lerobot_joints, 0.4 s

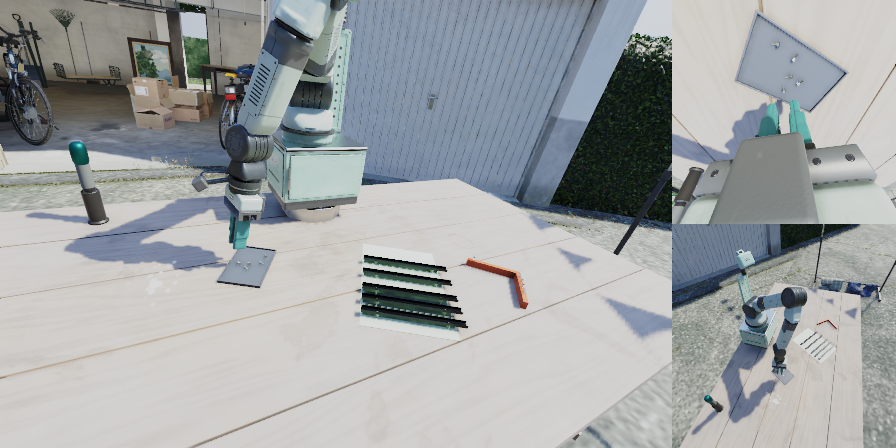R joints 15 51 -30 135 116 18 110, 244 -282 67, 3 -15 -99, 99 17 0, 18. Camera 861 -373 451, -77 43 -47, 43 90 11
{"j1.pos": 15.2, "j2.pos": 50.7, "j3.pos": -30.1, "j4.pos": 134.9, "j5.pos": 115.9, "j6.pos": 18.4, "j7.pos": 110.1, "grip.pos": 19}

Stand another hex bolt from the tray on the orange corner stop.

{"j1.pos": 15.0, "j2.pos": 51.3, "j3.pos": -30.4, "j4.pos": 134.9, "j5.pos": 116.6, "j6.pos": 19.0, "j7.pos": 109.6, "grip.pos": 19}
